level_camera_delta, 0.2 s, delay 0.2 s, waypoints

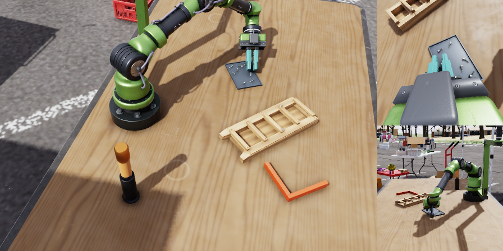R 246 855 1070, -1 59 -81, -100 0 1, 13. Camera 888, 1 74 67, 100 -1 0

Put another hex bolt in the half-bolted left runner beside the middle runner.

R500502499501501498500
